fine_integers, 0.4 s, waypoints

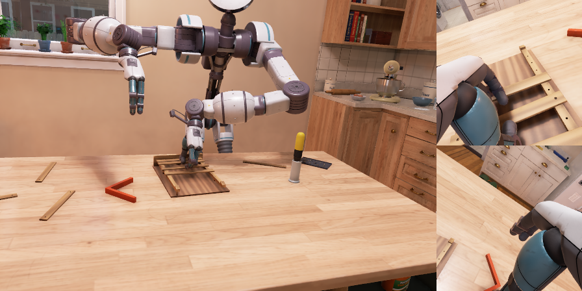R 598 -479 304, 0 0 -100, 100 0 0, 119, tips 21 -13 152, 30 130 154, 6 130 154. L 520 -273 38, 3 -25 -97, -99 -13 0, 17, tips 24 -32 133, 25 -85 135, 8 -54 93. Base. Camera 1828 -565 539, -91 30 -29, 29 95 8
59788,-47939,30432,-22174,-22243,-77,11900,2130,-1349,15194,2994,12968,15357,574,13035,15448,51983,-27284,3778,22296,-19469,2786,1694,2415,-3219,13286,2536,-8479,13498,834,-5426,9283,0,0,0

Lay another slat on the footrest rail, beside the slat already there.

59762,-47949,30454,-22175,-22244,-77,11900,2126,-1344,15195,2996,12954,15362,572,13023,15453,51877,-27358,8525,22293,-19478,2792,1731,2398,-3136,13296,2496,-8489,13540,836,-5417,9285,1,1,0
